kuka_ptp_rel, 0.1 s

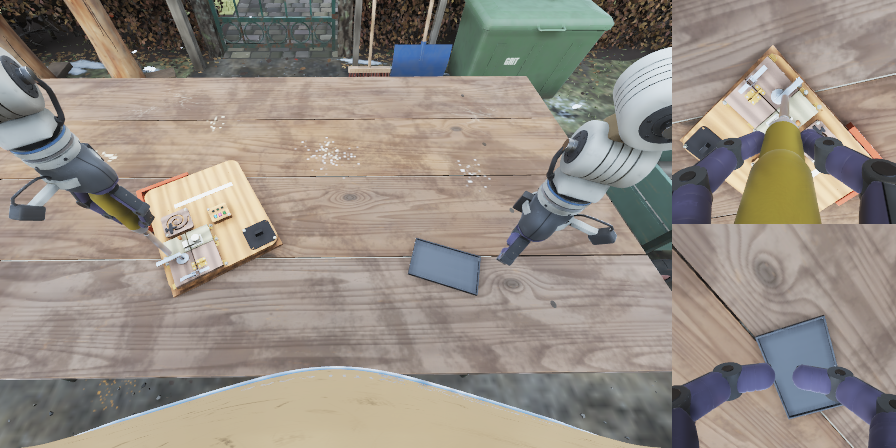R joints 104 48 -115 117 -73 1 17, 339 -319 117, -1 0 -100, -77 64 0, 11, tips 0 -14 130, 0 13 131. L joints 122 50 -121 115 -75 14 51, 358 346 191, 0 -2 -100, 18 98 -1, 22, tips 0 18 145, 0 -20 146. Torso joints 492. Base. Head 0 57. Camera 92 0 587, 54 0 -84, 0 -100 0

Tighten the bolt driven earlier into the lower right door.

R: GRIP(10.8)
L: PTP_REL {A1 -0.51, A2 1.02, A3 -0.51, A4 -0.73, A5 0.13, A6 -0.71, A7 -1.70}
L: GRIP(6.9)
